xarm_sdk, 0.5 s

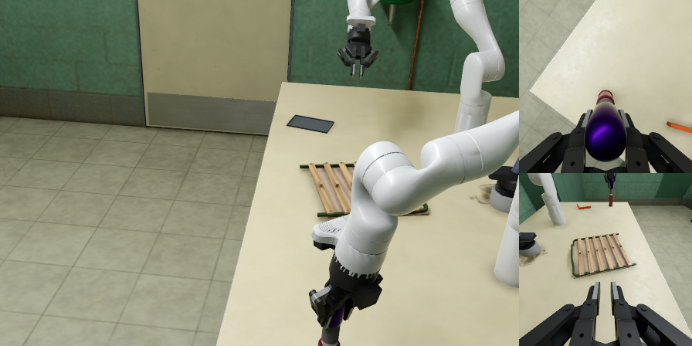R 437 -338 249, 0 83 -56, 100 0 0, 15. L 488 729 184, 15 -20 -97, -80 -60 0, 36. Camera 543 1535 884, 9 -87 -48, -99 -12 3
right.set_servo_cartesian([436.6, -337.7, 248.8, 179.9, -56.2, 90.2])
right.set_gripper_position(149)
left.set_servo_cartesian([488.3, 729.2, 183.5, -179.9, -14.7, -53.1])
left.set_gripper_position(360)

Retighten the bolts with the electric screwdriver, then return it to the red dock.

left.set_servo_cartesian([489.1, 728.8, 182.0, -180.1, -14.7, -53.0])
left.set_gripper_position(495)
